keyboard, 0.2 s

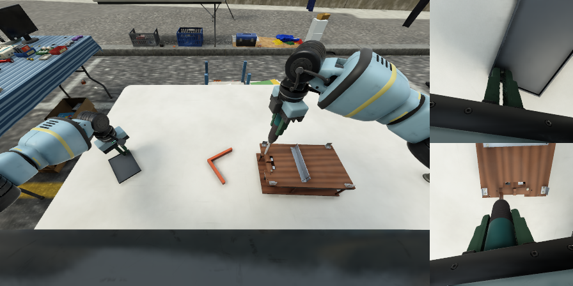R 204 364 354, 2 100 0, 17 0 -99, 33. L -421 588 413, 5 100 7, -66 8 -74, 7. Base. Camera 606, 0 78 62, 100 0 0

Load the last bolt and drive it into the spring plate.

R> x33 L> r1 x3
